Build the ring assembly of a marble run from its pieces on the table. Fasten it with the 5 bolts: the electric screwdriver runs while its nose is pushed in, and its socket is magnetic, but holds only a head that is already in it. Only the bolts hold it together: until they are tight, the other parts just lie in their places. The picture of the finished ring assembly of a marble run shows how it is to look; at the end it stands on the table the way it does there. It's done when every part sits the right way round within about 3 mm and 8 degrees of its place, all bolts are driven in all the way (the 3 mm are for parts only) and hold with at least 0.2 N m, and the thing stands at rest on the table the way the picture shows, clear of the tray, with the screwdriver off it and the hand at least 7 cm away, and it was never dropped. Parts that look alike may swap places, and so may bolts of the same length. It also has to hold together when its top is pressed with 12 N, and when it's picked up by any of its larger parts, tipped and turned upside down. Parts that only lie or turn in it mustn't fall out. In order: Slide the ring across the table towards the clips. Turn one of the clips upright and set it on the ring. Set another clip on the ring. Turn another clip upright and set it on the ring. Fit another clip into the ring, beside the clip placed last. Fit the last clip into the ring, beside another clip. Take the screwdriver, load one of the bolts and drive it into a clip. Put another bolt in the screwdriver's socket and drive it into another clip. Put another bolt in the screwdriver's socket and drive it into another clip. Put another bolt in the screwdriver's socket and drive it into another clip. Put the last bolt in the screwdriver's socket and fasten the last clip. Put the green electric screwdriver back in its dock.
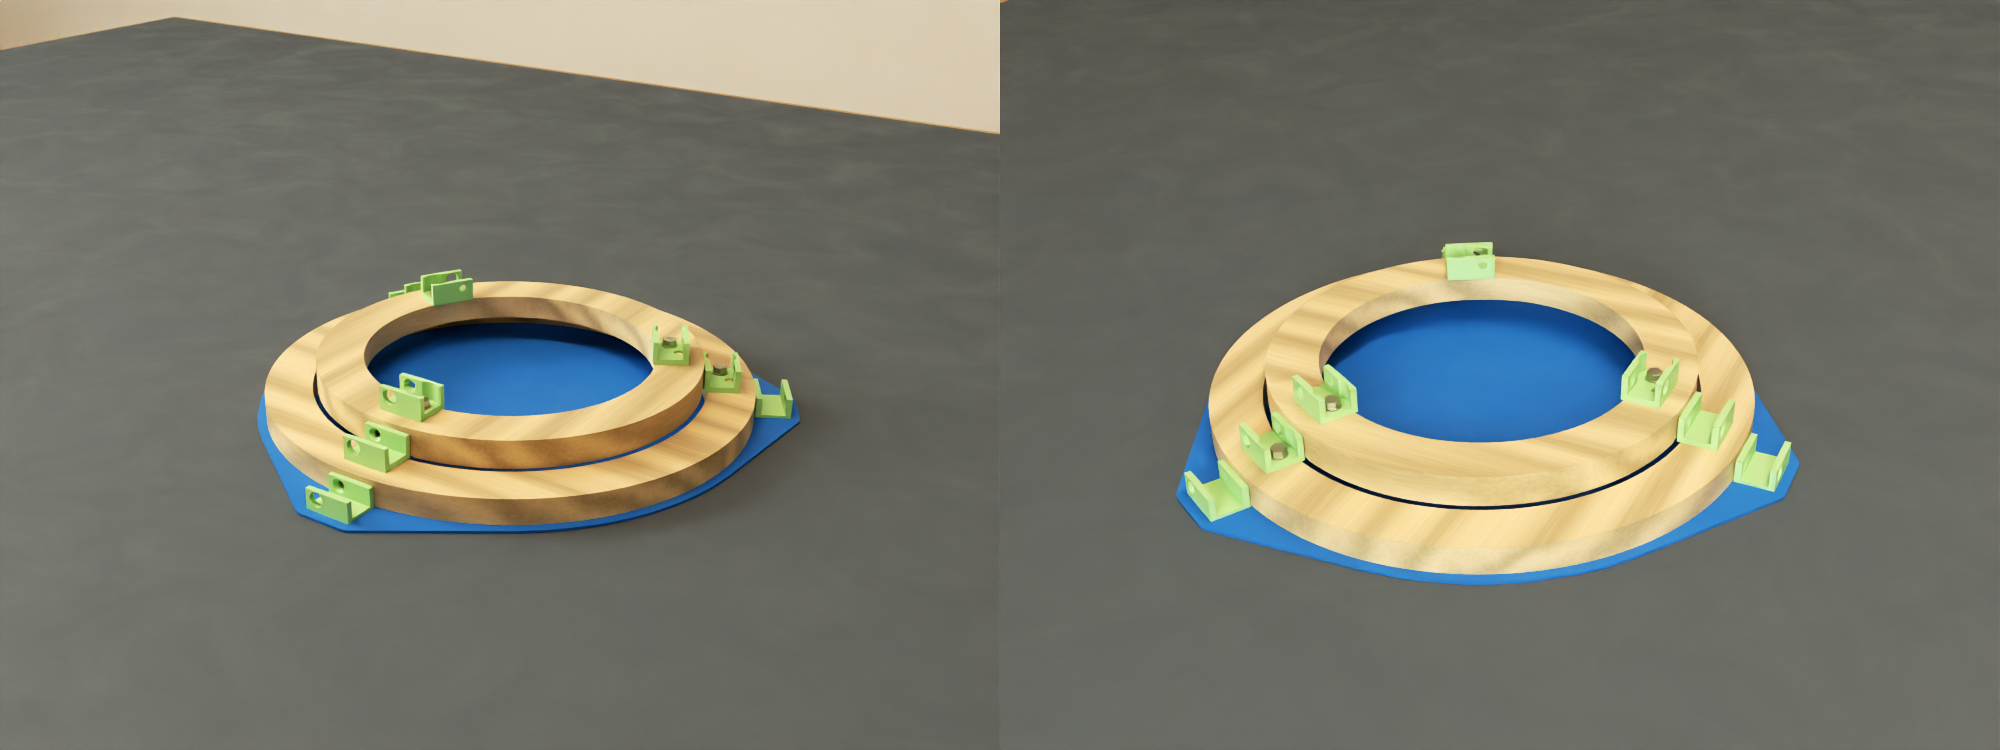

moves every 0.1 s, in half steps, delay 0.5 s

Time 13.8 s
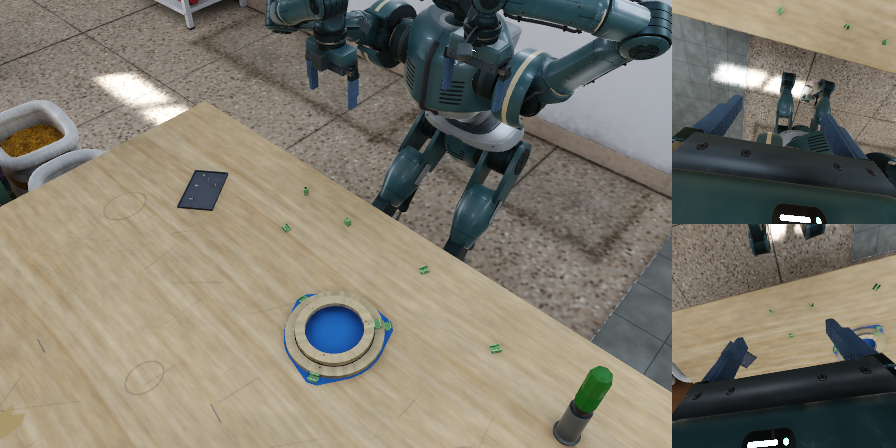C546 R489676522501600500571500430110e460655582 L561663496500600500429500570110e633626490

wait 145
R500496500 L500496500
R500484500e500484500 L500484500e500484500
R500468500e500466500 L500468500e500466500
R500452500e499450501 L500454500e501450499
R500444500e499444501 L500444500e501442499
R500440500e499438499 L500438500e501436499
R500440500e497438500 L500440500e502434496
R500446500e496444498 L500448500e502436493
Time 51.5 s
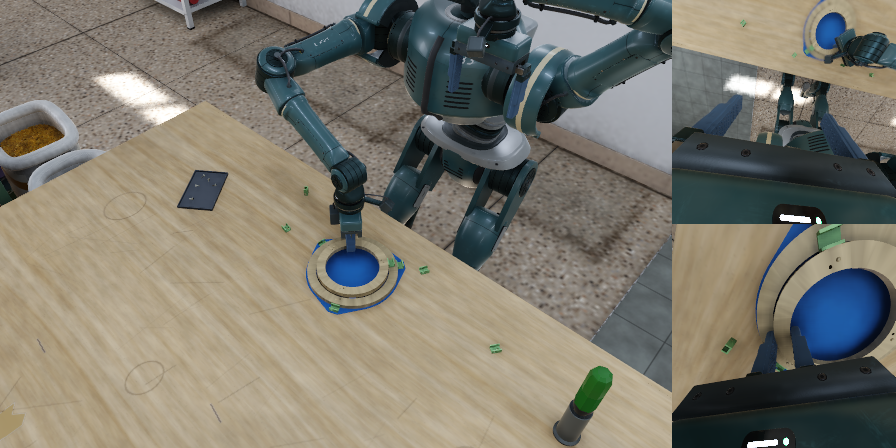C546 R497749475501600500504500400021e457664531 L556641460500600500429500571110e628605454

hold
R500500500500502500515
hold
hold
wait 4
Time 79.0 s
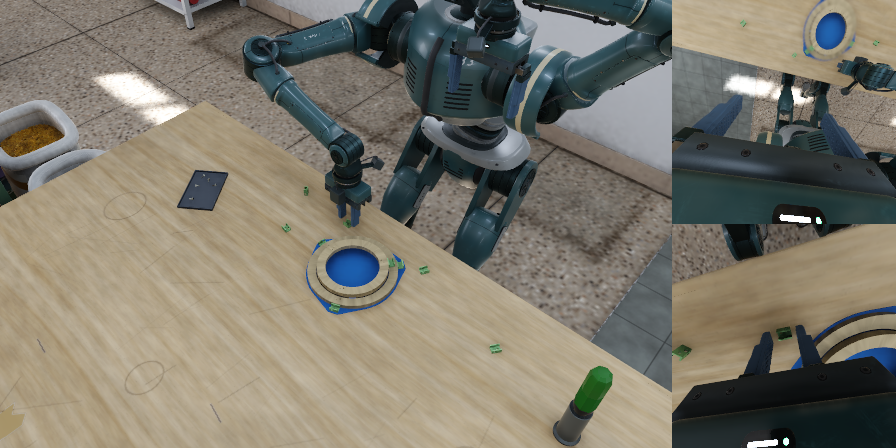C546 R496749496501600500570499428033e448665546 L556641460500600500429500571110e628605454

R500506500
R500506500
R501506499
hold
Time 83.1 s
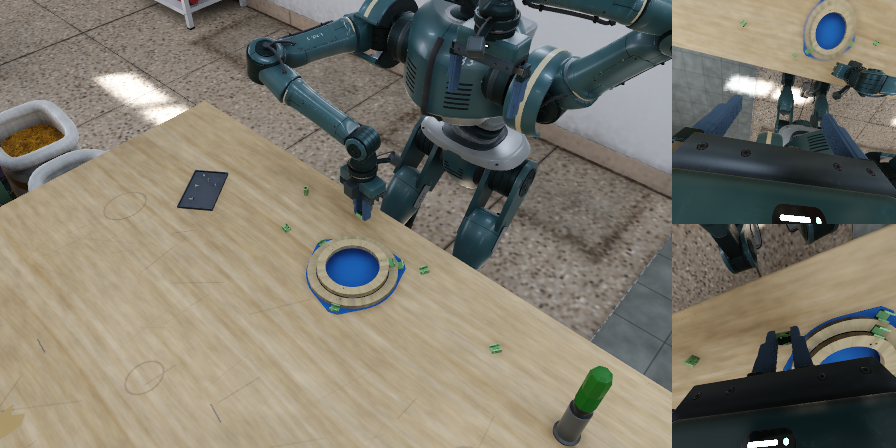C546 R509741492500600500559500419019e453663537 L556641460500600500429500571110e628605454

R479498409500532500500
R471502425499524501500
R476510449499516501500
R486516472497508500500
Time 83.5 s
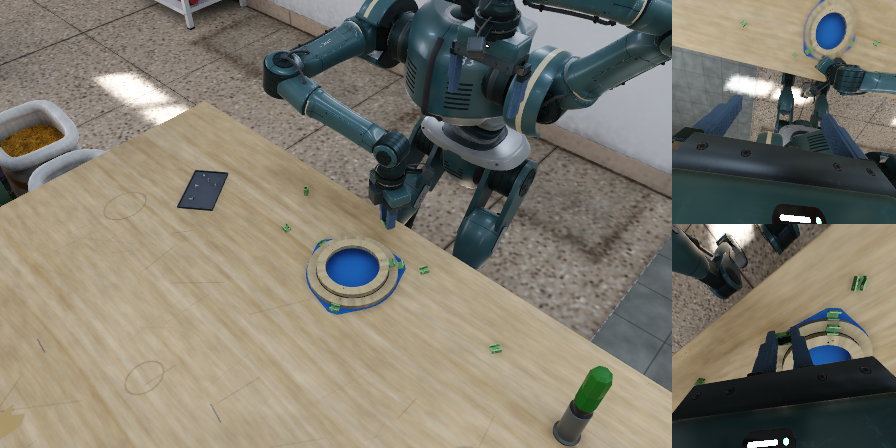C546 R520737476501600501533500406019e464664523 L556641460500600500429500571110e628605454

R494518490
R496512498
R499506501
hold
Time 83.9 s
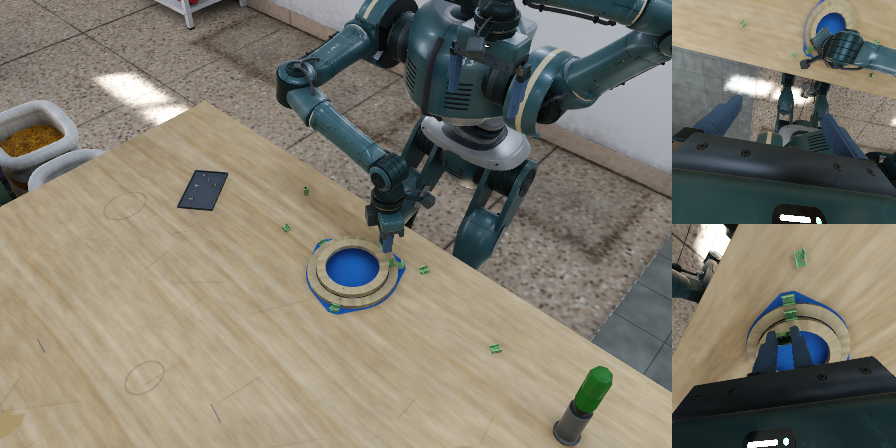C546 R515737461501600501515500401019e470666518 L556641460500600500429500571110e628605454

hold
hold
hold
hold
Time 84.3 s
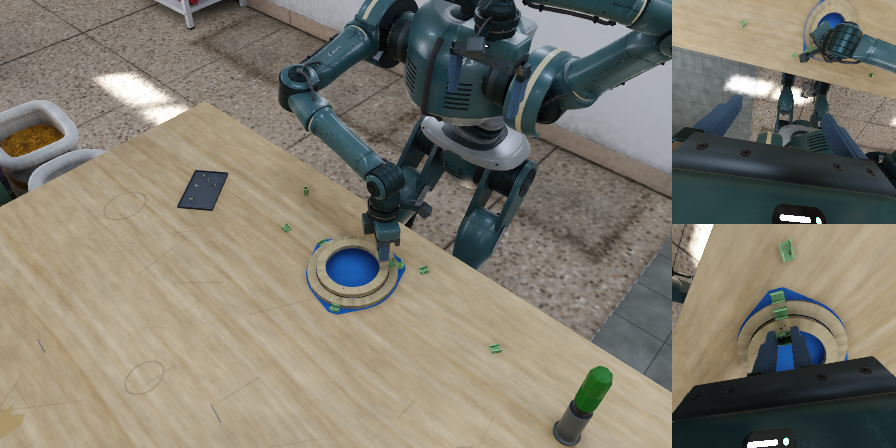C546 R514740459501600500514500401019e470668518 L556641460500600500429500571110e628605454

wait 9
R501502499
R501506499
R503510500
R501512501500502500500
R501512501
R501512499
R503512500
R501510501
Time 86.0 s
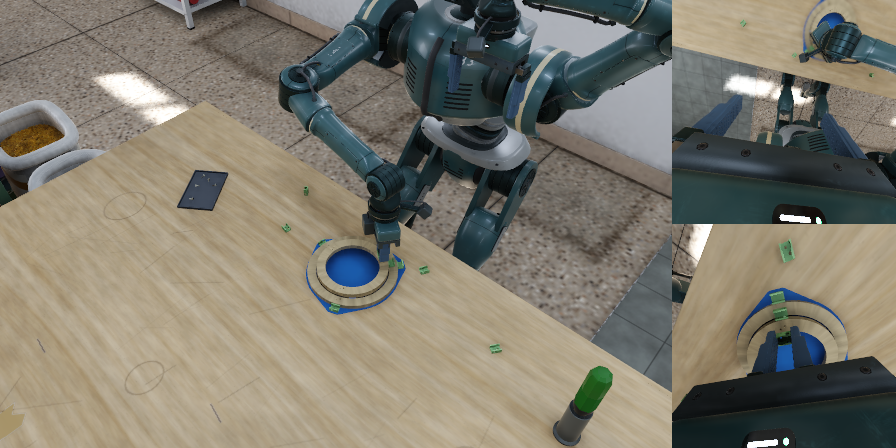C546 R515741459501600500514500401019e471668517 L556641460500600500429500571110e628605454

R500508500
R499506499
R500506500
R500504500
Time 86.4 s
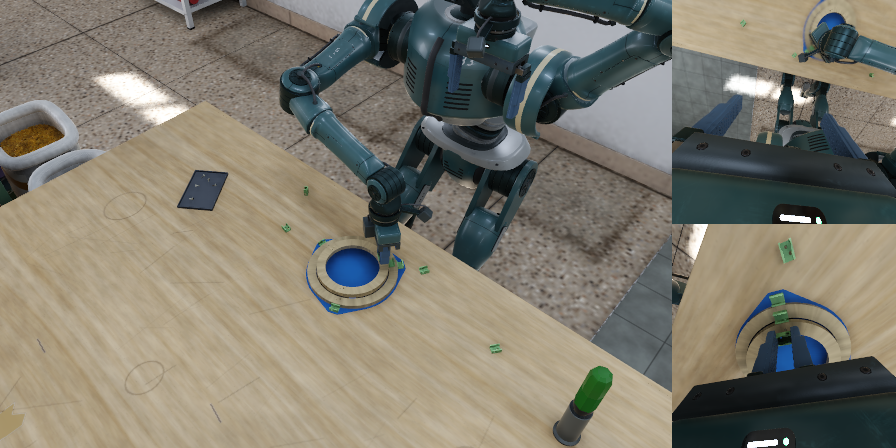C546 R515743459501600500513500401019e471670517 L556641460500600500429500571110e628605454

R500504500
R500504500
R500506500
R500508500
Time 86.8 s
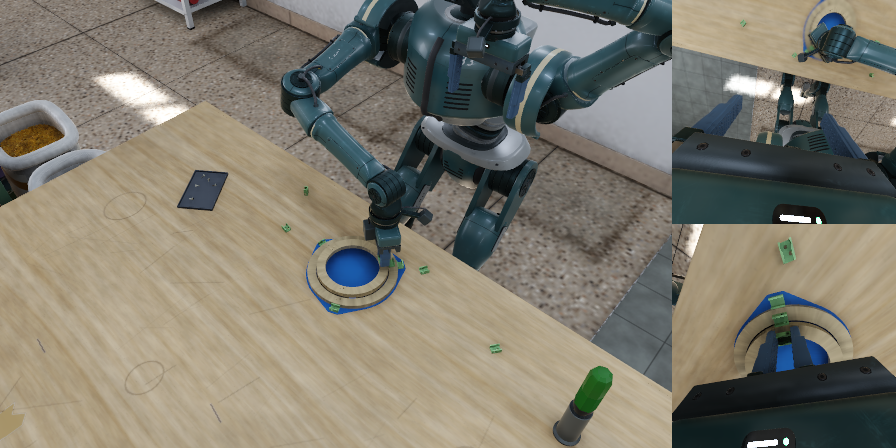C546 R515745459501600500513500401019e471670517 L556641460500600500429500571110e628605454

R501510499
R501512499
R500500500
hold
